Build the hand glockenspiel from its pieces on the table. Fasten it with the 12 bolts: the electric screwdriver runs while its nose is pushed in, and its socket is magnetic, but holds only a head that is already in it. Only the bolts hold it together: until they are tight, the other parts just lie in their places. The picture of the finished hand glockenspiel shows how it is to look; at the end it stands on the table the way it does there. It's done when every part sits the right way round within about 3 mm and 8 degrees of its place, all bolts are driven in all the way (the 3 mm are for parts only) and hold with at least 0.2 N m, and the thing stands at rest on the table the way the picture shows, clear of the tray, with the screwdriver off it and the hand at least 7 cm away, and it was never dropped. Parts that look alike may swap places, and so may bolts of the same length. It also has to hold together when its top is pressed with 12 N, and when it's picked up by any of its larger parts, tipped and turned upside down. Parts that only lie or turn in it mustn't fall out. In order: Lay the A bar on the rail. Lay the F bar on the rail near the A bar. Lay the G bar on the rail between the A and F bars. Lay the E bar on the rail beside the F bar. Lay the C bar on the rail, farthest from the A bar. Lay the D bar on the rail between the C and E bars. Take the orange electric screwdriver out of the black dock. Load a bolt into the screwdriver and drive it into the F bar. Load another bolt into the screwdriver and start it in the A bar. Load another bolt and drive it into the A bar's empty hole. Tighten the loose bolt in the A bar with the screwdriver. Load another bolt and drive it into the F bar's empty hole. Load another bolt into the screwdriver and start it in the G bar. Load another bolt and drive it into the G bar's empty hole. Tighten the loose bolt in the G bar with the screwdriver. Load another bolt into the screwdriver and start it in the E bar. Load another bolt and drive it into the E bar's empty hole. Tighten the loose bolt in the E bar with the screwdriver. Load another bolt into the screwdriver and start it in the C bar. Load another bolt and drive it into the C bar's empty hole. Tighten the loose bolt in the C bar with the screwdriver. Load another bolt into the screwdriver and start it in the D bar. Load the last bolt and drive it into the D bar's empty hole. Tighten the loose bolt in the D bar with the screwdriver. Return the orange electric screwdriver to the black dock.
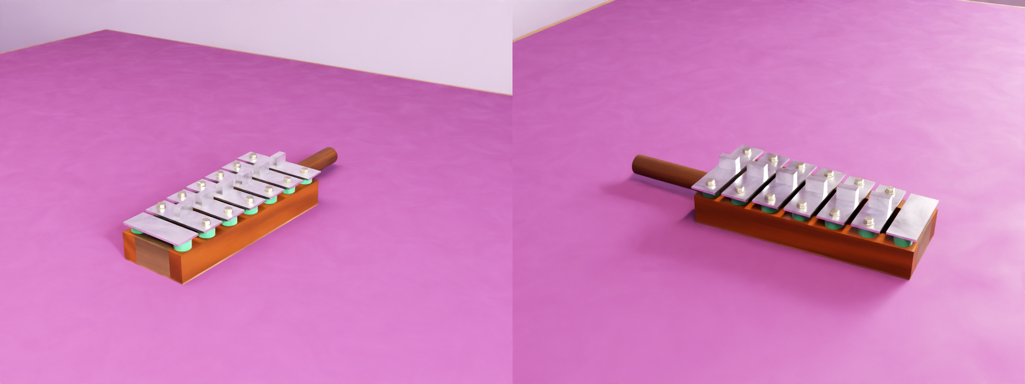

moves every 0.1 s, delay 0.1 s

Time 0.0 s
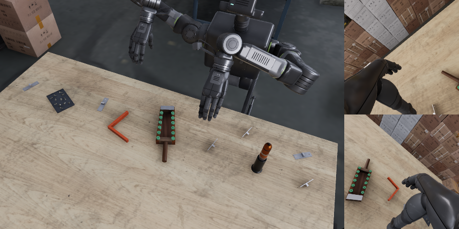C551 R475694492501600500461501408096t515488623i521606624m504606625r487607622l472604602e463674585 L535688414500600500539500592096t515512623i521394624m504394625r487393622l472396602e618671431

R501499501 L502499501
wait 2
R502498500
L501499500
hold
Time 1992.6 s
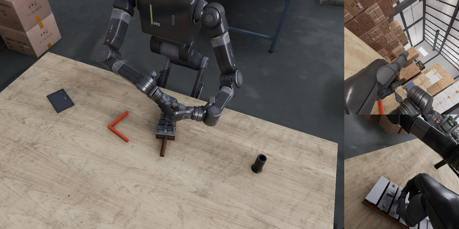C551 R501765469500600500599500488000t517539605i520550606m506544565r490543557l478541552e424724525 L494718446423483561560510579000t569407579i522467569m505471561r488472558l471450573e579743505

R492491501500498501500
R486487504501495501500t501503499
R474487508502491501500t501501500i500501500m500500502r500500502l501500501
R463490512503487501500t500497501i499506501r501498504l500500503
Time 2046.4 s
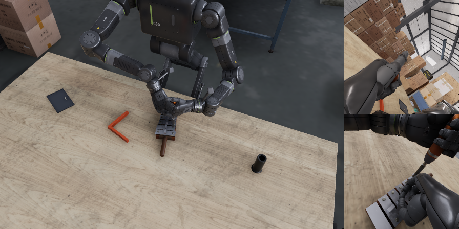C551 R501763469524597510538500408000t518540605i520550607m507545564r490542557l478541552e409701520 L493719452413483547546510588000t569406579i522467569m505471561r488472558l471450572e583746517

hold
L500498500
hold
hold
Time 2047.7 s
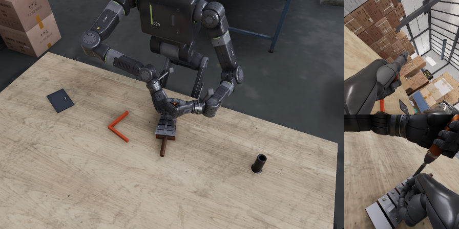C551 R501763469524597510538500408000t518540605i520550607m507545564r490542557l478541552e409701520 L493720451413483547546510588000t569406579i522467569m505471561r488472558l471450572e583746517

L499498503
hold
L498498502
L497498501
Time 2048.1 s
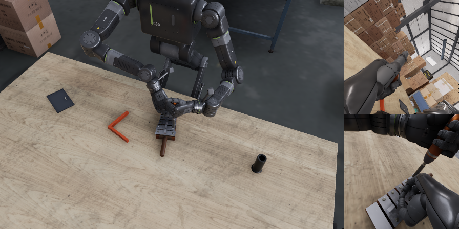C551 R501763469524597510538500408000t518540605i520550607m507545564r490542557l478541552e409701520 L493720451413483547546510588000t569406579i522467569m505471561r488472558l471450572e583746517

L498498500
hold
L500499501
L501500502
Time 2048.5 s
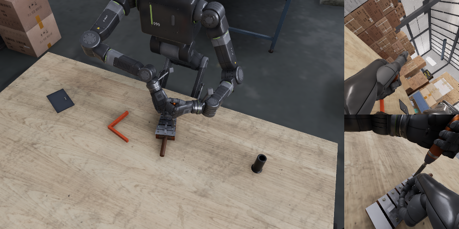C551 R501763469524597510538500408000t518540605i520550607m507545564r490542557l478541552e409701520 L492719451413483547546510588000t569406579i522467569m505471561r488472558l471450572e583746517

hold
L500500502
L500500501
L500500501500500499500
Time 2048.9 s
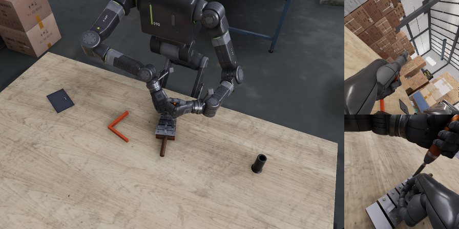C551 R501763469524597510538500408000t518540605i520550607m507545564r490542557l478541552e409701520 L493720451413483547546510588000t569406579i522467569m505471561r488472558l471450573e583746517

hold
hold
hold
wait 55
L500498501
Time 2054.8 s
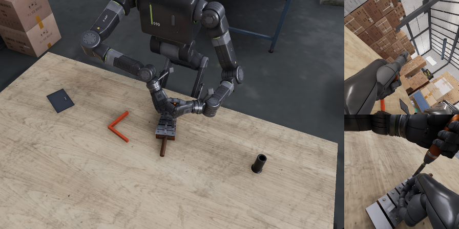C551 R501763469524597510538500408000t518540605i520550607m507545564r490542557l478541552e409701520 L493720451413484547546510588000t569406579i522467569m505471561r488472558l471450573e583746517

L500497501
hold
L500498502
hold
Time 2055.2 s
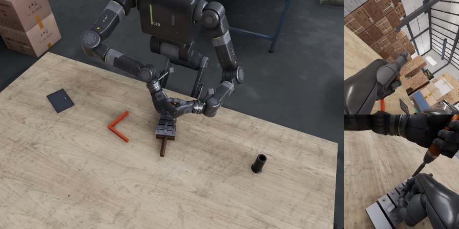C551 R501763469524597510538500408000t518540605i520550607m507545564r490542557l478541552e409701520 L493720451413484547546510588000t569406579i522467569m505471561r488472558l471450572e583746517

L500499502
L499499502
hold
L498499501
L497499500
hold
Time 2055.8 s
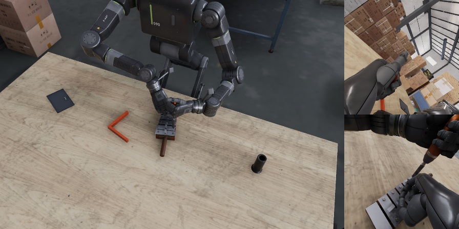C551 R501763469524597510538500408000t518540605i520550607m507545564r490542557l478541552e409701520 L493720452413484547546510588000t569406579i522467569m505471561r488472558l471450572e583746517

L499498500
L501498500
hold
L501499502
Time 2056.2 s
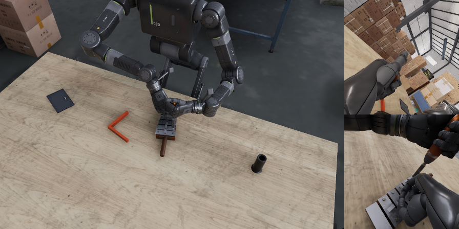C551 R501763469524597510538500408000t518540605i520550607m507545564r490542557l478541552e409701520 L493720451413484547546510588000t569406579i522467569m505471561r488472558l471450572e583746517

L500499503
L499499503
L498499503
L498500502
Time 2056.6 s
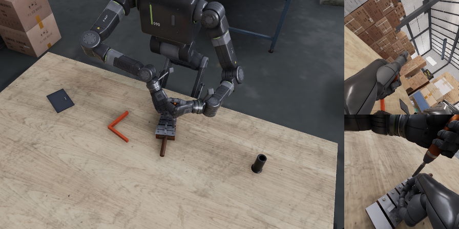C551 R501763469524597510538500408000t518540605i520550607m507545564r490542557l478541552e409701520 L493720451413484547546510588000t569406579i522467569m505471561r488472558l471450572e583746517

hold
hold
L500500501
hold
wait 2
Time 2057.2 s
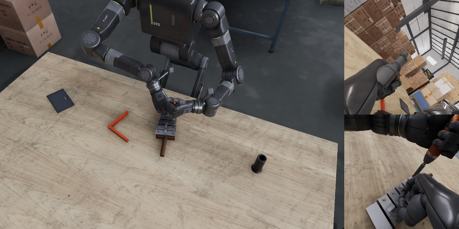C551 R501763469524597510538500408000t518540605i520550607m507545564r490542557l478541552e409701520 L493720452413484547546510588000t569406579i522467569m505471561r488472558l471450572e583746517

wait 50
L499498500
L499497499
hold
L499498500
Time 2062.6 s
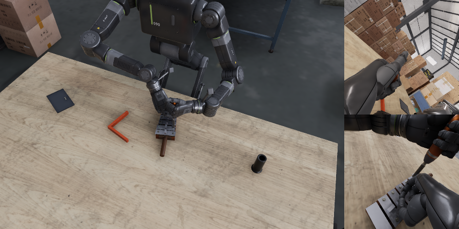C551 R501763469524597510538500408000t518540605i520550607m507545564r490542557l478541552e409701520 L493720451413484547546510588000t569406579i522467569m505471561r488472558l471450572e583746517

L498499502
L497499502
L498499501
hold
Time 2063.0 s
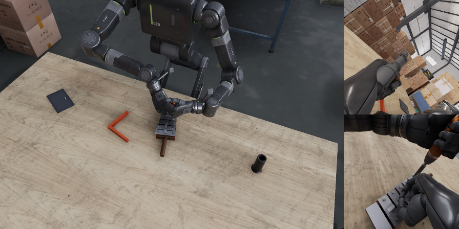C551 R501763469524597510538500408000t518540605i520550607m507545564r490542557l478541552e409701520 L492720451413484547546510588000t569406579i522467569m505471561r488472558l471450572e583746517

L501499500
L502499501
L502499502
L500499503
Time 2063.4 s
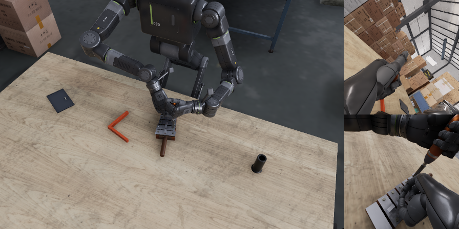C551 R501763469524597510538500408000t518540605i520550607m507545564r490542557l478541552e409701520 L493720451413484547546510588000t569406579i522467569m505471561r488472558l471450572e583746517

L499499503
L499499503
L498499502
L498499501
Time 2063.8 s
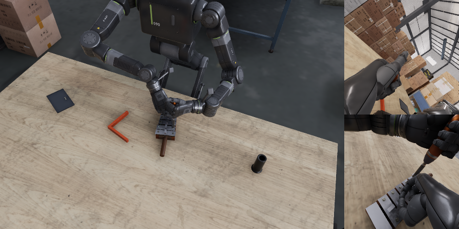C551 R501763469524597510538500408000t518540605i520550607m507545564r490542557l478541552e409701520 L493720452413484547546510588000t569406579i522467569m505471560r488472558l471450572e583746517

L498499500
L499499500
hold
L500499501
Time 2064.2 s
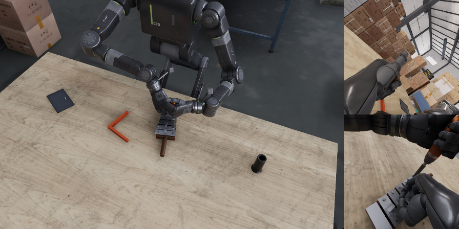C551 R501763469524597510538500408000t518540605i520550607m507545564r490542557l478541552e409701520 L492720451413484547546510588000t569406579i522467569m505471560r488472558l471450572e583746517

hold
hold
hold
hold
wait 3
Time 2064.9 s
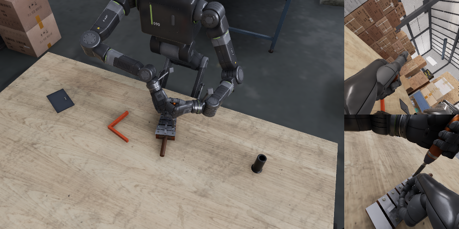C551 R501763469524597510538500408000t518540605i520550607m507545564r490542557l478541552e409701520 L492720451413484547546510588000t569406579i522467569m505471560r488472558l471450572e583746517

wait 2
L500498501
L500497501
L499496501
L499496501
hold
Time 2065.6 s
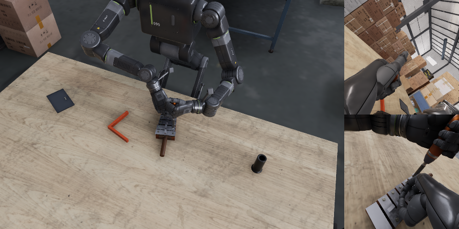C551 R501763469524597510538500408000t518540605i520550607m507545564r490542557l478541552e409701520 L493719451413484547546510588000t569406579i522467569m505471560r488472558l471450572e583746517

hold
hold
hold
hold
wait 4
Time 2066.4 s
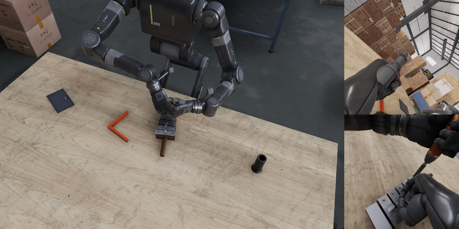C551 R501763469524597510538500408000t518540605i520550607m507545564r490542557l478541552e409701520 L493719451413484547546510588000t569406579i522467569m505471560r488472558l471450572e583746517

hold
hold
hold
hold
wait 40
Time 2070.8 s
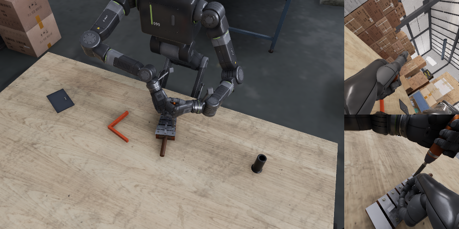C551 R501763469524597510538500408000t518540605i520550607m507545564r490542557l478541552e409701520 L493719451413484547546510588000t569406579i522467569m505471560r488472558l471450572e583746517

hold
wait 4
L500499502
hold
L500500501
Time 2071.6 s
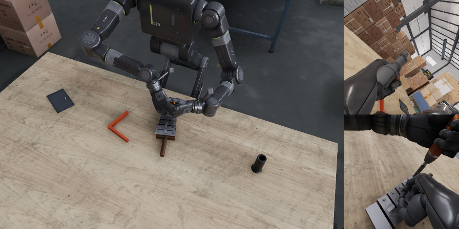C551 R501763469524597510538500408000t518540605i520550607m507545564r490542557l478541552e409701520 L493719451413484547546510588000t569406579i522467569m505471560r488472558l471450572e583746517

hold
L500500500
L500500501
L501499503
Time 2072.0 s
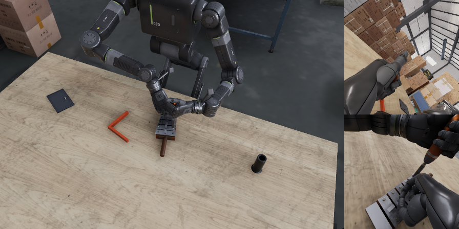C551 R501763469524597510538500408000t518540605i520550607m507545564r490542557l478541552e409701520 L493720451413484547546510588000t569406579i522467569m505471560r488472558l471450572e583746517

L500499504
L499499503
L497499502
L496499501
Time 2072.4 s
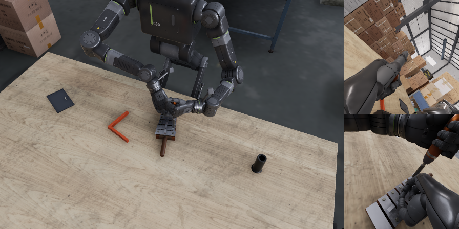C551 R501763469524597510538500408000t518540605i520550607m507545564r490542557l478541552e409701520 L493720452413484547546510588000t569406579i522467569m505471560r488472558l471450572e583747517

L497498500
L499498499
L501498499
L502498500
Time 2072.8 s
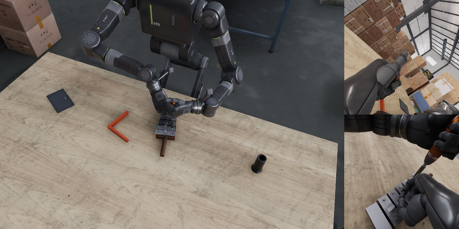C551 R501763469524597510538500408000t518540605i520550607m507545564r490542557l478541552e409701520 L492720451413484547546510588000t569406579i522467569m505471560r488472558l471450572e582746517

hold
L500499502
hold
L499499502
L499499502
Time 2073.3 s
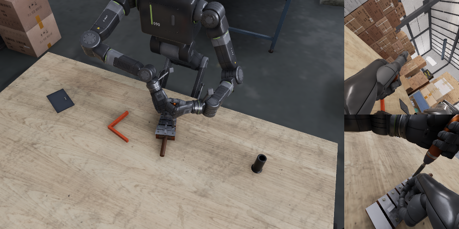C551 R501763469524597510538500408000t518540605i520550607m507545564r490542557l478541552e409701520 L493720451413484547546510588000t569406579i522467569m505471560r488472558l471450572e583746517

hold
hold
hold
hold
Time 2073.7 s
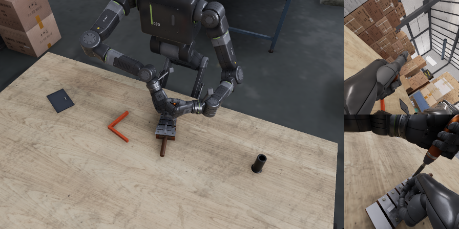C551 R501763469524597510538500408000t518540605i520550607m507545564r490542557l478541552e409701520 L493720451413484547546510588000t569406579i522467569m505471560r488472558l471450572e583746517

hold
hold
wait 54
L500498501
hold
